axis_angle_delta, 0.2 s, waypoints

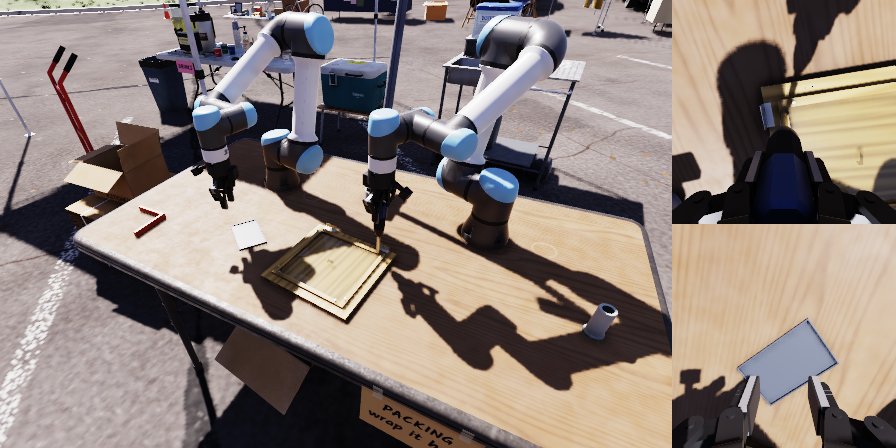R 433 -359 151, 0 0 -100, -96 -28 0, 41. L 321 134 175, -1 1 -100, 96 -26 -1, 33. Camera 1122 430 773, -70 -39 -60, -47 88 -3

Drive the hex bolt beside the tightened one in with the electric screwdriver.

right position: 0.0 0.0 0.0
left position: 0.0 0.0 -0.3; rotation: -0.63 -0.78 0.02 0.4; gripper: 0.0
